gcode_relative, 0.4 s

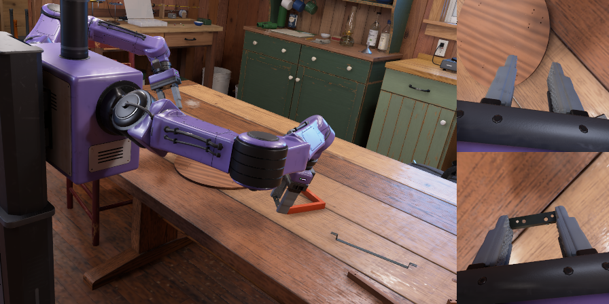R 412 -392 81, -9 24 -97, 57 81 15, 55. L 480 148 164, -8 -59 -81, -54 70 -46, 40. Base. Camera -475 -987 639, 69 62 -38, 70 -71 12

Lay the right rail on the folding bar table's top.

T1 G91 G1 X16.2 Y87.5 Z15.8 A12.0 B-6.6 C21.0 S44.8
T2 G91 G1 X4.7 Y-34.8 Z-16.2 A-18.5 B2.7 C0.6 S36.0
